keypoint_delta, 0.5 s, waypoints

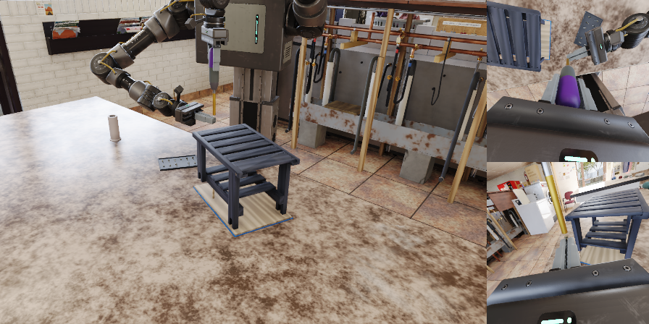R -99 439 1222, 86 9 -50, -50 0 -87, 2. L -89 249 1215, -1 100 0, -42 -1 91, 33. Base. Camera 624, 1 44 90, 100 -3 0

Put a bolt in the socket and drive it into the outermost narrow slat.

R499500500499500497503500505 L500503500513501470486500529 B500500500
